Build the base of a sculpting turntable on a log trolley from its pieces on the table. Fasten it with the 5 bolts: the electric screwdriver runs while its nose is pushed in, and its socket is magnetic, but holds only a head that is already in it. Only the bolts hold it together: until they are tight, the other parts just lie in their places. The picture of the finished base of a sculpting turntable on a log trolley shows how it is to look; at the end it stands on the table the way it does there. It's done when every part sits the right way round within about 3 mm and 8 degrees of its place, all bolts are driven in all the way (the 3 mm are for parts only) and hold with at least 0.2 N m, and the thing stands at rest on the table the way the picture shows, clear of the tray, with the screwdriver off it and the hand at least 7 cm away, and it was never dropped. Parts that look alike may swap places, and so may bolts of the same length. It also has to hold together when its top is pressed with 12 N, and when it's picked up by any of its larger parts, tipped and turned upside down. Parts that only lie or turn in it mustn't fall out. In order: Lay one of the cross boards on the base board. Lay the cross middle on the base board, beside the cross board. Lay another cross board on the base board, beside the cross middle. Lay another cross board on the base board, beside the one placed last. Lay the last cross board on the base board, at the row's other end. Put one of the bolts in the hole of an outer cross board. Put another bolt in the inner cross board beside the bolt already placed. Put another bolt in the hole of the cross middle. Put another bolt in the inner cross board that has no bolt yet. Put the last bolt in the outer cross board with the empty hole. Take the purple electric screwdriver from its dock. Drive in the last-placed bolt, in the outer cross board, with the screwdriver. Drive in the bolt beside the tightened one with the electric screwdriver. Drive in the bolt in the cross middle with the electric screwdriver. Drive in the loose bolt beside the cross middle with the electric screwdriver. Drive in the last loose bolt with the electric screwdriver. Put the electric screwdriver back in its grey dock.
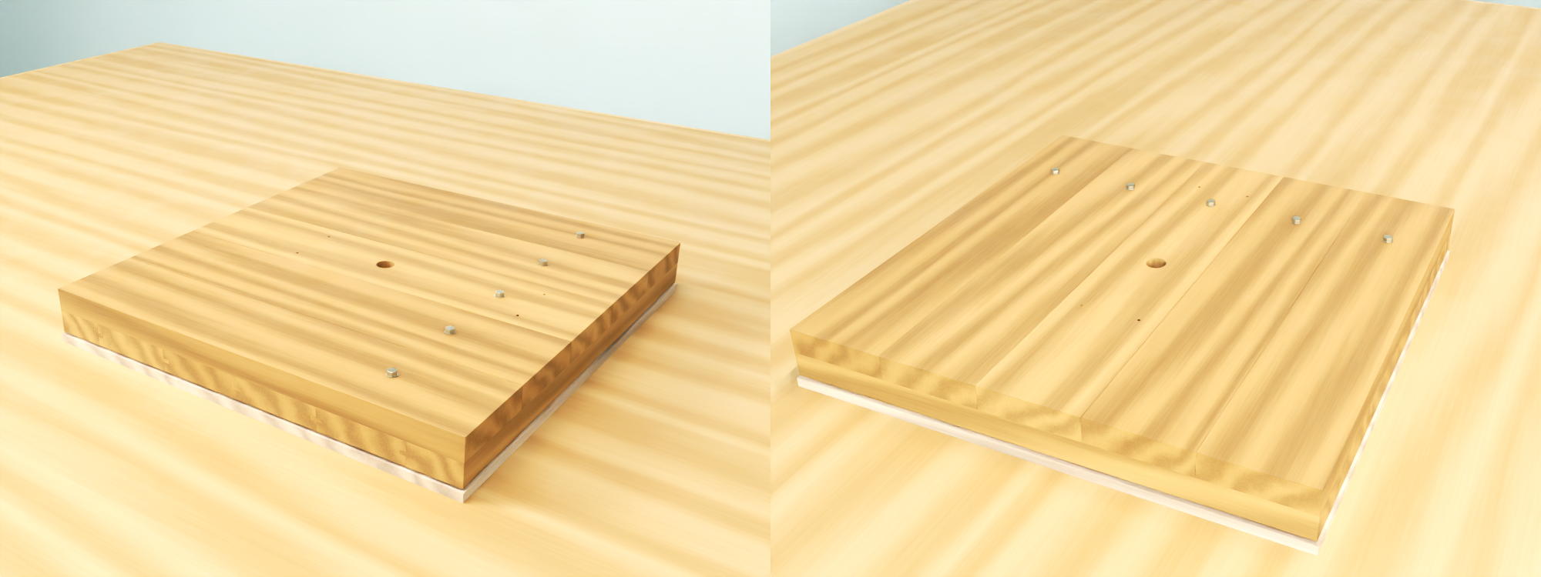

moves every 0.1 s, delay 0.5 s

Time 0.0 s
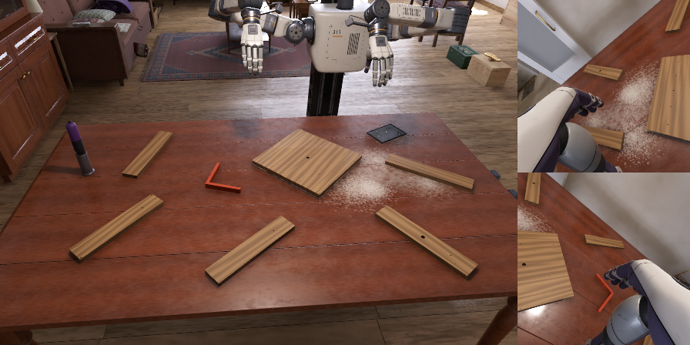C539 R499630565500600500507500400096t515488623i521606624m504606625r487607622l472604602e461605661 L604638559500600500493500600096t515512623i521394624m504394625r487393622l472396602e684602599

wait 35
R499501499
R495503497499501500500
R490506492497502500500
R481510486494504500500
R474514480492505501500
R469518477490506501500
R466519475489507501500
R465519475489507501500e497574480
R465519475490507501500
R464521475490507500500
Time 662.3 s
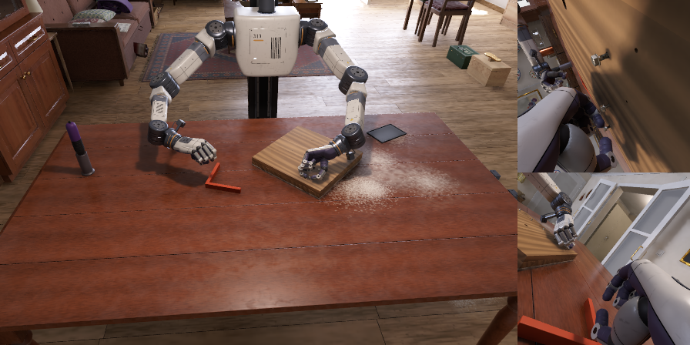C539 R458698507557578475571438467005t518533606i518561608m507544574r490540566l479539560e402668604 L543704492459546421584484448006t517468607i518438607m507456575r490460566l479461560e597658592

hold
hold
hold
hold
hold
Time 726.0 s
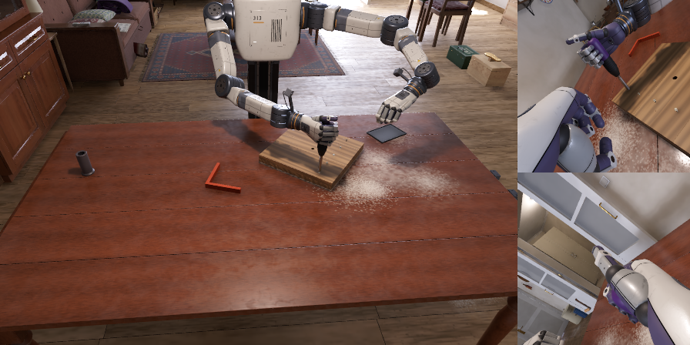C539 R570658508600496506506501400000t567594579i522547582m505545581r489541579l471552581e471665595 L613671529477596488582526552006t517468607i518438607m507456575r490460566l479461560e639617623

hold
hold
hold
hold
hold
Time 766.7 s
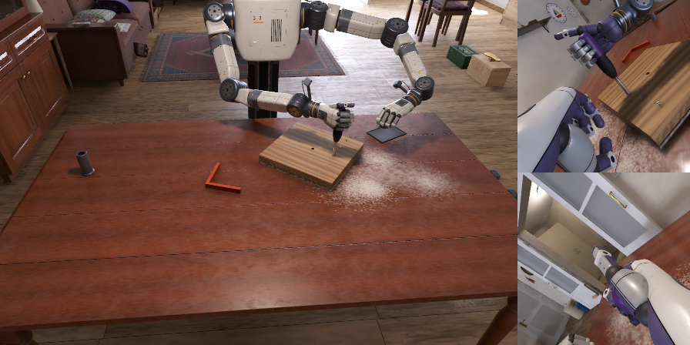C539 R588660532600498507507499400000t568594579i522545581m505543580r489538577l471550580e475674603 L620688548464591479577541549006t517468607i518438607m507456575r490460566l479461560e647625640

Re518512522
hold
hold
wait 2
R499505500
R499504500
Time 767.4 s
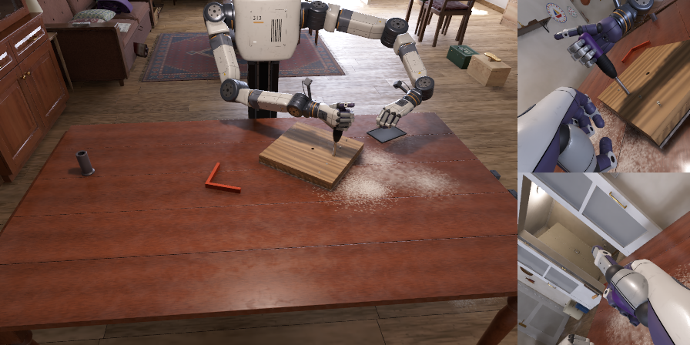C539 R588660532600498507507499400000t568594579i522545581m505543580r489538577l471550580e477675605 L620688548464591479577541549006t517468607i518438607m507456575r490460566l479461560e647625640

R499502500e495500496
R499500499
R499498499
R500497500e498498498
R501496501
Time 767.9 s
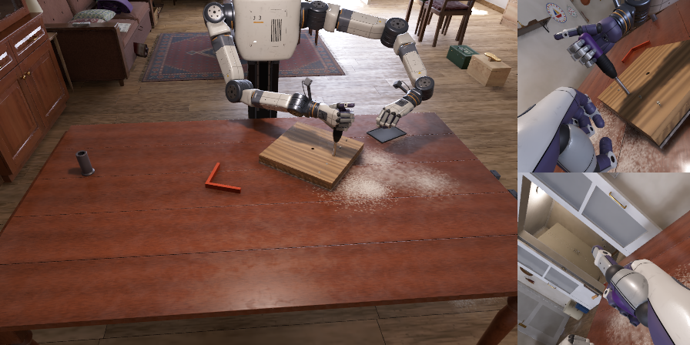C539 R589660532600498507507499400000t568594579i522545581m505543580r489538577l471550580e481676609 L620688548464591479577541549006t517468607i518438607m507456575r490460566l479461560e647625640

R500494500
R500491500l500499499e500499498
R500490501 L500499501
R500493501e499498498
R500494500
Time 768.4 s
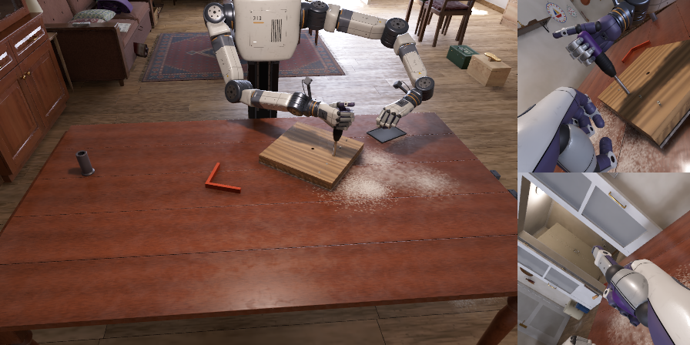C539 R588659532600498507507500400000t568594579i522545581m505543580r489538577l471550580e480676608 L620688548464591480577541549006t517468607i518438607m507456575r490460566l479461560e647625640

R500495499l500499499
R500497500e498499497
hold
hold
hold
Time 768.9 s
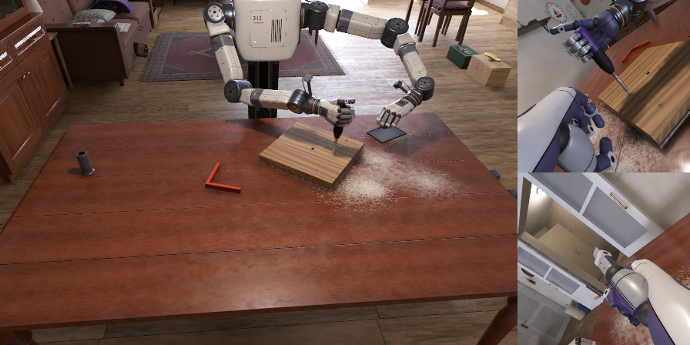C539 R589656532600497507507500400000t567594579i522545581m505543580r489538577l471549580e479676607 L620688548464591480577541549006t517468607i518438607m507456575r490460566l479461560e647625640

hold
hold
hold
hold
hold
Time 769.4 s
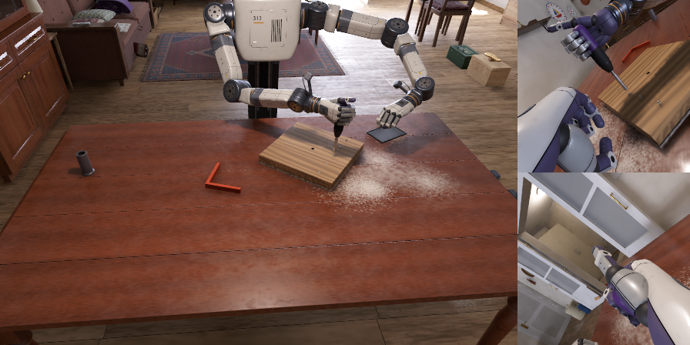C539 R589654532600497507507500400000t567594579i522545581m505543580r489537577l471549579e478675606 L620688548464591480577541549006t517468607i518438607m507456575r490460566l479461560e647625640

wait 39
Re492495492
Re487491486
Re486489484
R499499500e488490487
Re490491488
Re491491489
Re493492490
Re493491490
Re493491491
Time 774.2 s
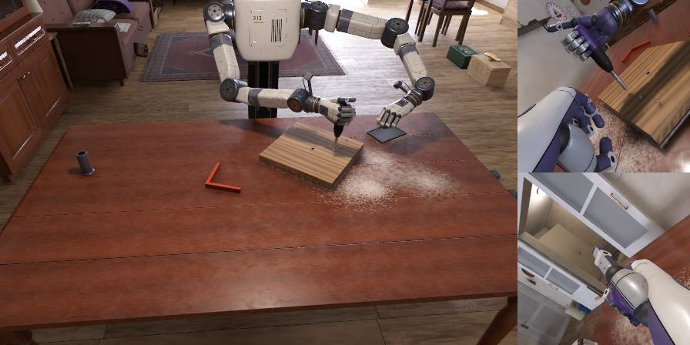C539 R589654532600497507507500400000t567594579i522545581m505543580r489537577l471549579e475672602 L620688548464591480577541549006t517468607i518438607m507456575r490460566l479461560e647625640

Re494491491
Re494491491
Re494491491
Re495490491
Re495489491
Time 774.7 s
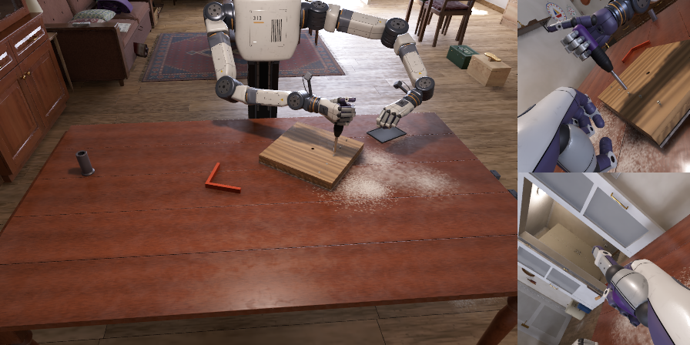C539 R589654532600497507507500400000t567594579i522545581m505543580r489537577l471549579e471669597 L620688548464591480577541549006t517468607i518438607m507456575r490460566l479461560e647625640

R500499501e495489491
R502499504e496492493
R505497509e499496496
R510494517e502498499
R515492524e504497499
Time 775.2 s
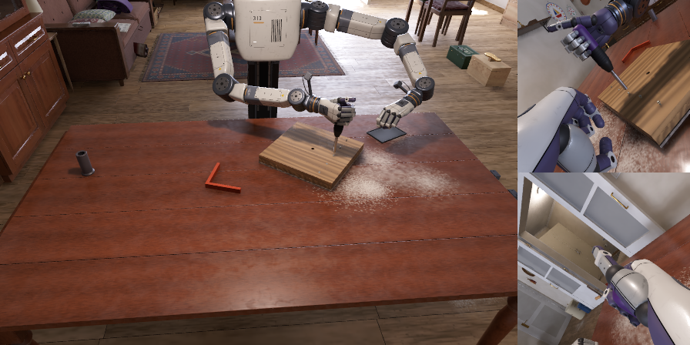C539 R589654532600497507507500400000t567594579i522545581m504543580r489537577l471549579e468665594 L620688548464591480577541549006t517468607i518438607m507456575r490460566l479461560e647625640

R516495527e506499501
R515498524e508502503
R511502517e507503504
R507502510500500500500e505503503
Re502501501
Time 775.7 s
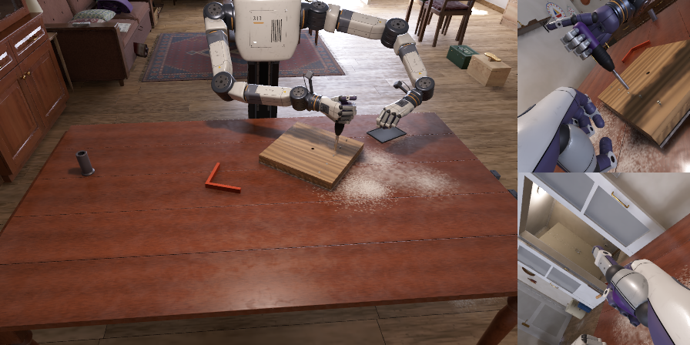C539 R590653535600497507507500400000t567594579i522545581m505543580r489537577l471549579e468663592 L620688548464591480577541549006t517468607i518438607m507456575r490460566l479461560e647625640

R501500502e500499500
R500499501e499497498
hold
hold
hold
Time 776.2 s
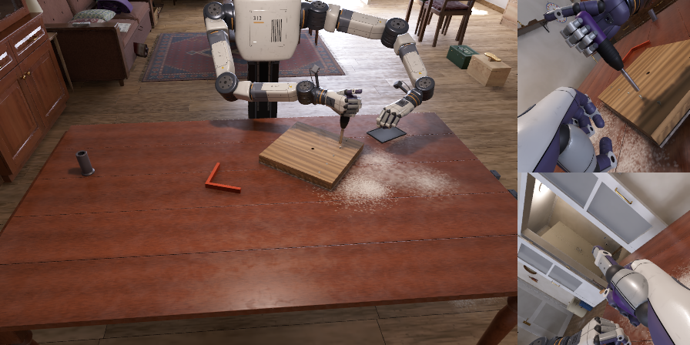C539 R597653545600497507507500400000t567594579i522545581m504543580r489537577l471549579e471664594 L620688548464591480577541549006t517468607i518438607m507456575r490460566l479461560e647625640

hold
hold
hold
hold
hold
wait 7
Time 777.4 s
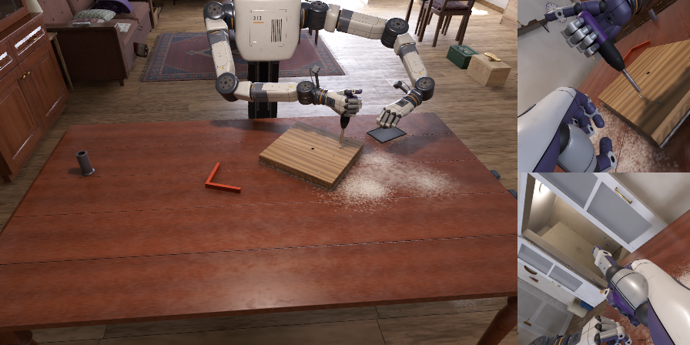C539 R597653545600497507507500400000t567594579i522545581m504543580r489537577l471549579e471665594 L620688548464591480577541549006t517468607i518438607m507456575r490460566l479461560e647625640

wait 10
R500500500
R500503499498500501500
R500505499497500501500
R500508499
R500509500
R500511500
R500510500
R499511500
hold
R499506498
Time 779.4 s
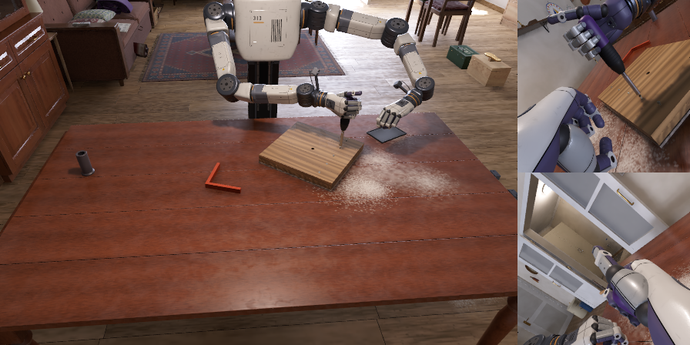C539 R597656545600497507507498400000t567595579i522545581m504543580r489537577l471549579e472667596 L620688548464591480577541549006t517468607i518438607m507456575r490460566l479461560e647625640

hold
R499506497
R498507498
hold
hold
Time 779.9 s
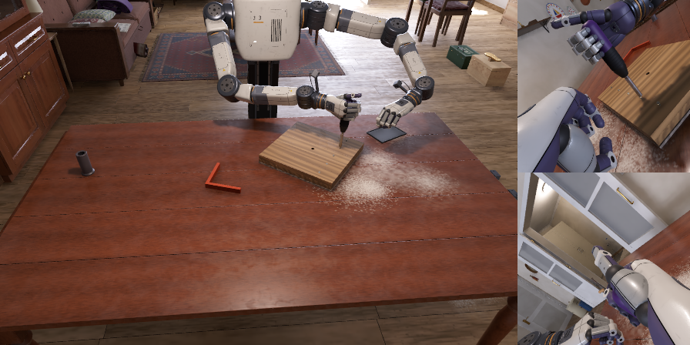C539 R597657546600498508508497400000t568594579i522545581m505543580r489537577l471549579e473668597 L620687548464591479577541549006t517468607i518438607m507456575r490460566l479461560e647625640

R499506498
hold
hold
hold
R499506498
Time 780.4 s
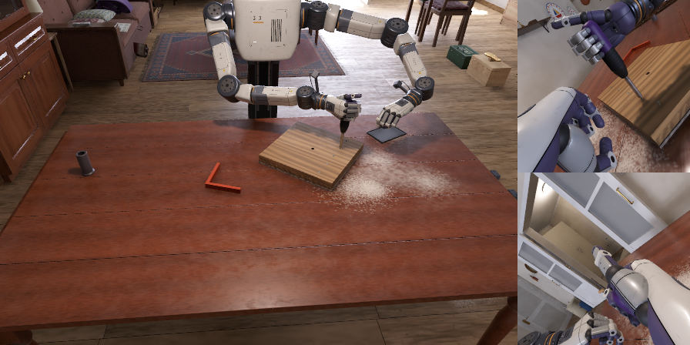C539 R597658545600498508508497400000t568594579i522545581m505543580r489537577l471549580e473669598 L620688548464591479577541549006t517468607i518438607m507456575r490460566l479461560e647625640

hold
hold
R498506499
hold
hold
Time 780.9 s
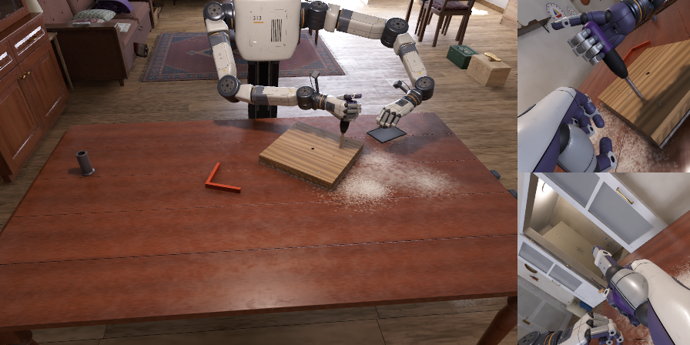C539 R597658545600498508508497400000t568594579i522545581m505543580r489537577l471549580e473669598 L620688548464591479577541549006t517468607i518438607m507456575r490460566l479461560e647625640

R499506498
hold
R499507498
hold
hold
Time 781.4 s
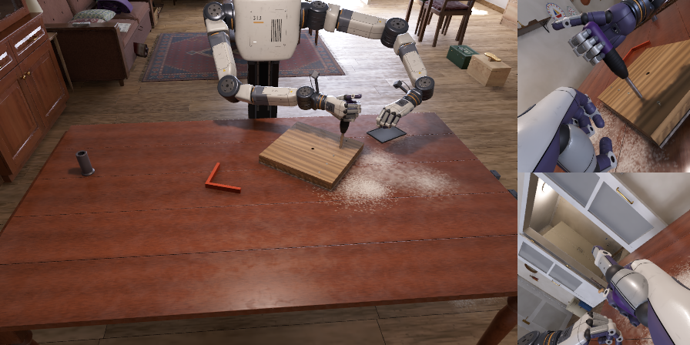C539 R597658545600498508508497400000t568594579i522545581m505543580r489537577l471549580e473669598 L620688548464591479577541549006t517468607i518438607m507456575r490460566l479461560e647625640

hold
hold
hold
hold
hold
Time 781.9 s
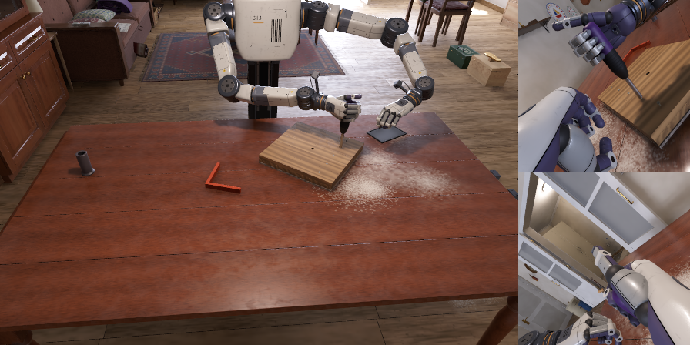C539 R597659545600498508508497400000t568594579i522545581m505543580r489537577l471549580e473669598 L620687548464591479577541549006t517468607i518438607m507456575r490460566l479461560e647625640

hold
hold
R498506499
hold
R498506498
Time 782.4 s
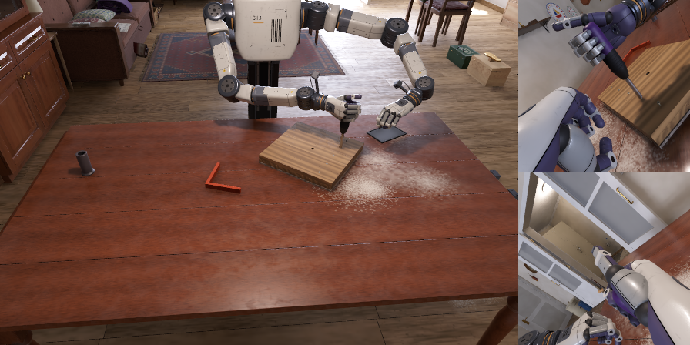C539 R597659545600498508508497400000t568594579i522545581m505543580r489537577l471549580e473669598 L620688548464591479577541549006t517468607i518438607m507456575r490460566l479461560e647625640

hold
R499507498
hold
hold
hold
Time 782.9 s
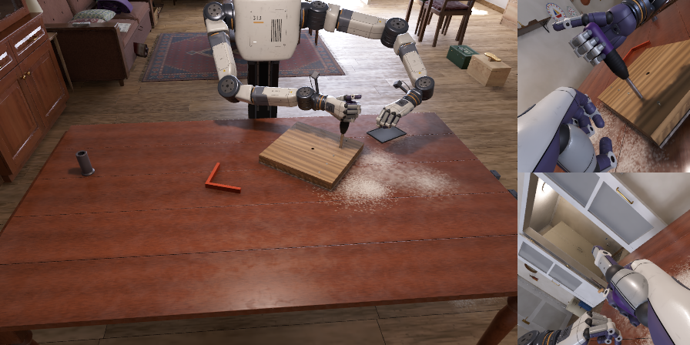C539 R597659545600498508508497400000t568594579i522545581m505543580r489537577l471549580e473669598 L620688548464591479577541549006t517468607i518438607m507456575r490460566l479461560e647625640

hold
hold
hold
hold
hold
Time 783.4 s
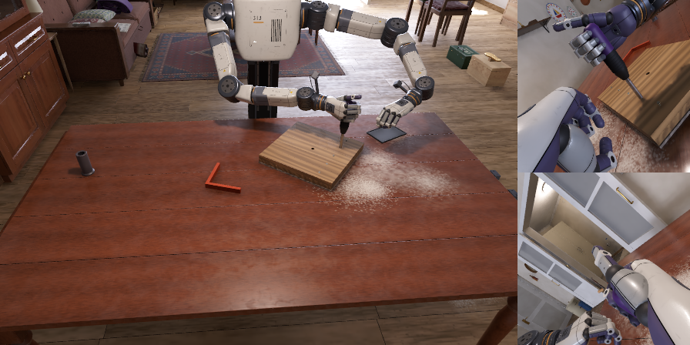C539 R597659545600498508508497400000t568594579i522545581m505543580r489537577l471549580e473669598 L620687548464591479577541549006t517468607i518438607m507456575r490460566l479461560e647625640

hold
hold
hold
hold
R499507499
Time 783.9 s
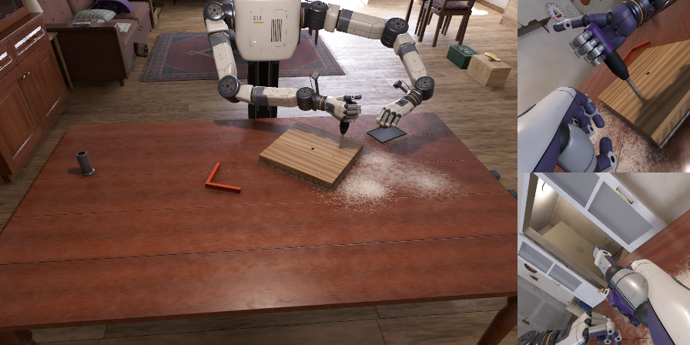C539 R597659545600498508508497400000t568594579i522545581m505543580r489537577l471549580e473669598 L620688548464591479577541549006t517468607i518438607m507456575r490460566l479461560e647625640

hold
hold
R498506498
hold
hold
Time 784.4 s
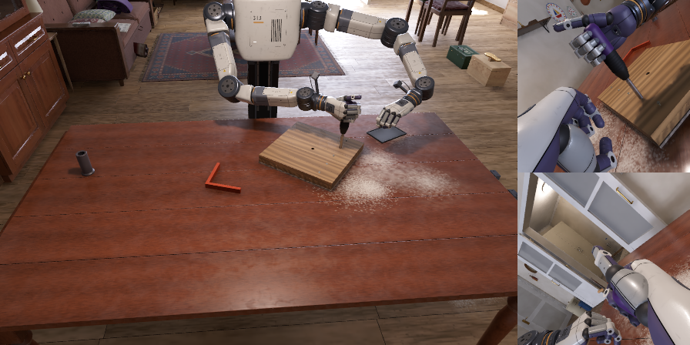C539 R597659545600498508508497400000t568594579i522545581m505543580r489537577l471549580e473669599 L620688548464591479577541549006t517468607i518438607m507456575r490460566l479461560e647625640

hold
hold
hold
R499507498
hold
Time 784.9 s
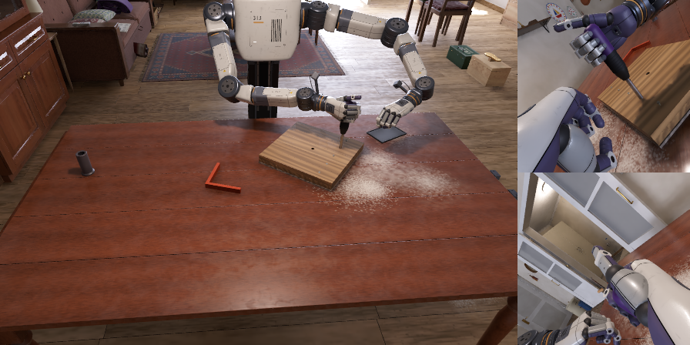C539 R597659545600498508508497400000t568594579i522545581m505543580r489537577l471549580e473670599 L620688548464591479577541549006t517468607i518438607m507456575r490460566l479461560e647625640

hold
hold
Ri500500495m501500495r500501495l500499499
Rr500500495
hold
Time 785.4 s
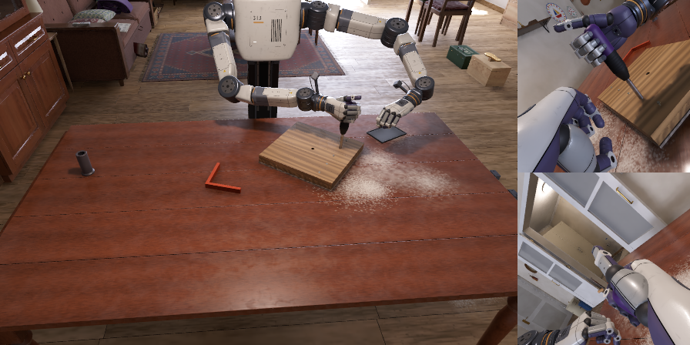C539 R597660545600498508508497400000t568594579i522545581m505543580r489537577l471549580e473670599 L620688548464591479577541549006t517468607i518438607m507456575r490460566l479461560e647625640

Rm500500495
hold
Rl500499498
Re525533546
hold
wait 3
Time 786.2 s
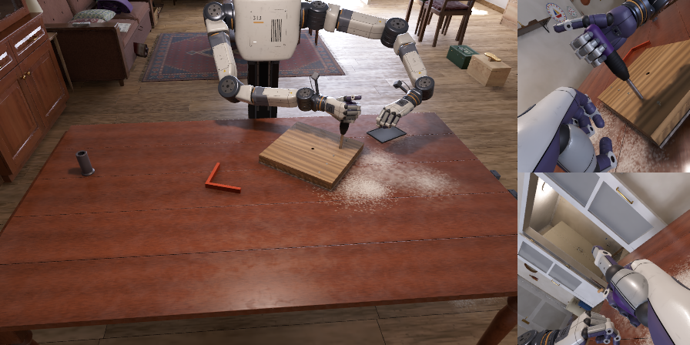C539 R597660545600498508508497400000t568594579i522545580m505542579r489537576l471548579e473670599 L620688548464591479577541549006t517468607i518438607m507456575r490460566l479461560e647625640

R498505499
R499503499e498501500
R499501499
R499500499
R499499499e497498498
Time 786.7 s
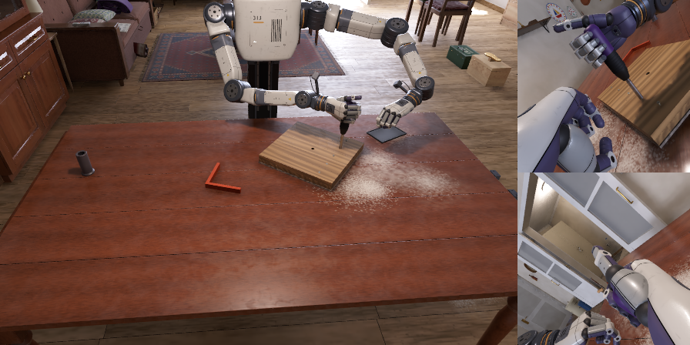C539 R597659545600498508508497400000t568594579i522545580m505542579r489537576l471548579e479677609 L620688548464591479577541549006t517468607i518438607m507456575r490460566l479461560e647625640

R499497499
R499495500e497497496
R499493500
R499491501e497497494
R499492501e496496493
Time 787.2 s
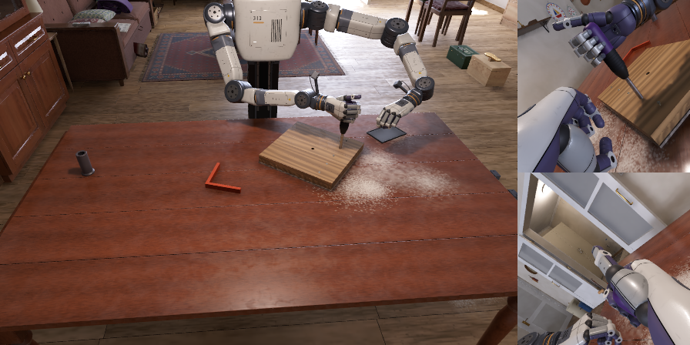C539 R597659545600497507507497400000t568594579i522545580m505542579r489537576l471548579e480677609 L620688548464591480577541549006t517468607i518438607m507456575r490460566l479461560e647625640

R500493501
R501493501e498496494
R501495501e498496495
R500496500
R500497500e498497496
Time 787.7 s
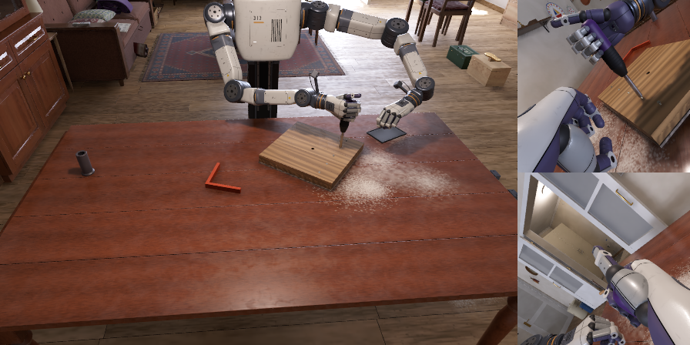C539 R597657545600496507507497400000t567595579i522545580m505542579r489536576l471548579e479676608 L620688548464591480577541549006t517468607i518438607m507456575r490460566l479461560e647625640

hold
hold
hold
hold
hold
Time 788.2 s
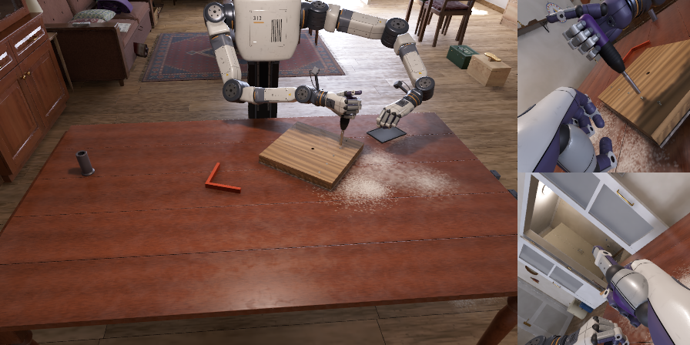C539 R597654545600497507507497400000t567595579i522545580m505542579r489536576l471548579e478675606 L620688548464591480577541549006t517468607i518438607m507456575r490460566l479461560e647625640

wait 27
Re497496495
Re494493491
Re492491488
Re492490487
Re492489486
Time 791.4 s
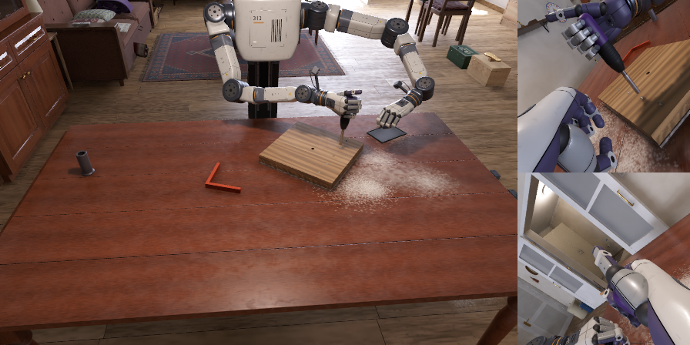C539 R597654545600497507507497400000t567595579i522545580m505542579r489536576l471548579e477675605 L620688548464591480577541549006t517468607i518438607m507456575r490460566l479461560e647625640

Re492488486
R501499502e494489488
R504498506e498492492
R509496513e502494495
R514493521e505493495
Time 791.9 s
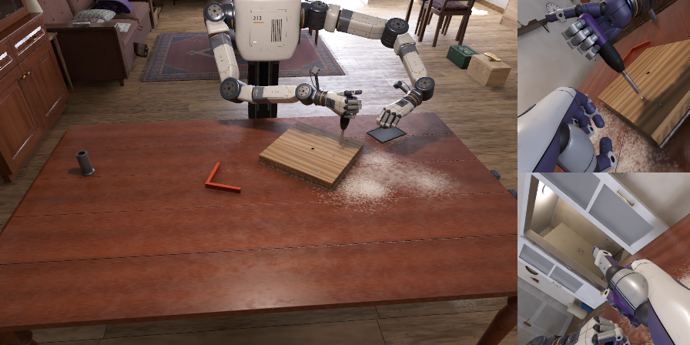C539 R597654545600497507507497400000t567595579i522545580m505542579r489536576l471548579e475672602 L620688548464591480577541549006t517468607i518438607m507456575r490460566l479461560e647625640

R517493525500500501500e507491495
R517496524e508491496
R513501519e507493497
R508502512e504495498
R504502507e502497498
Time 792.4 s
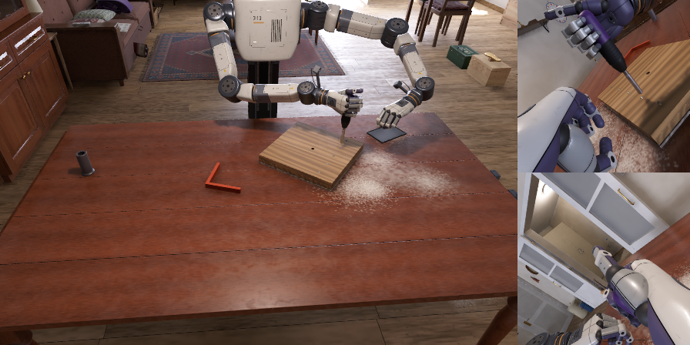C539 R599653548600497507507498400000t567595579i522545580m505542579r489536576l471548579e474669598 L620688548464591480577541549006t517468607i518438607m507456575r490460566l479461560e647625640

Re501497498
Re500498498
Re500497497
Re500498498
Re500498498
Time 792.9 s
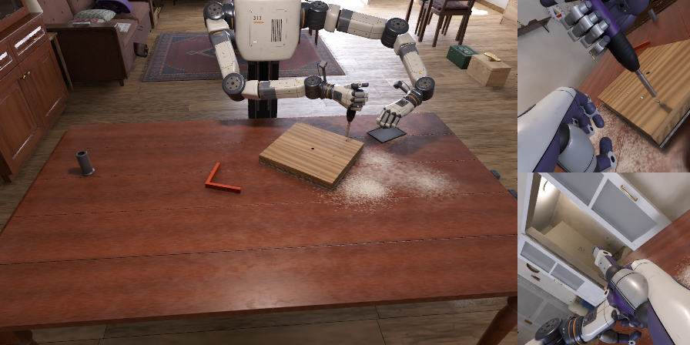C539 R605653557600497507507498400000t567595579i522545580m505542579r489536576l471548579e477666597 L620688548464591480577541549006t517468607i518438607m507456575r490460566l479461560e647625640

Re500498498
Re500498498
Re500497498
Re500498498
Re500498498
Re500498498
Re500497498
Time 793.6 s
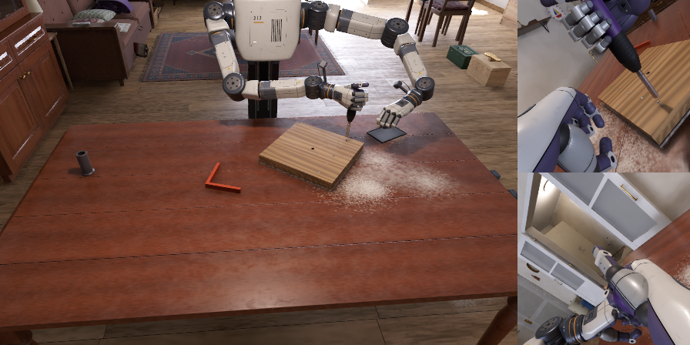C539 R606653557600497507507498400000t567595579i522545580m505542579r489536576l471548579e477666597 L620688548464591480577541549006t517468607i518438607m507456575r490460566l479461560e647625640

Re500498498
Re500498498
Re500498498
Re500498498
Re500498498
Re500498498
Re500497498
Re500498498
Re500498498
Re500498498
Re500497498
Re500498498
Re500498498
Re500498498
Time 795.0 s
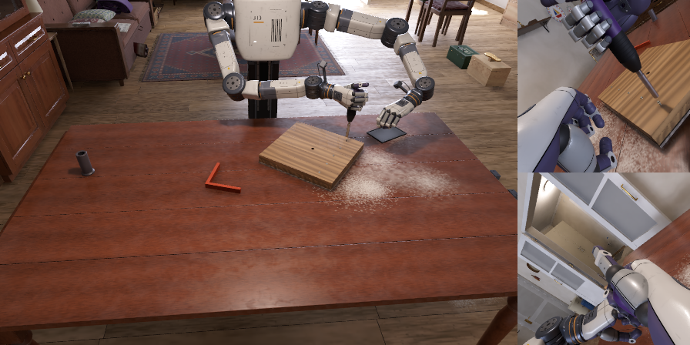C539 R606653557600497507507498400000t567595579i522545580m505542579r489536576l471548579e477666597 L620688548464591480577541549006t517468607i518438607m507456575r490460566l479461560e647625640

R500500500
R499504500500500500500
R499507499
R499510500499500500500
R500511500
R500510500
R500509500
hold
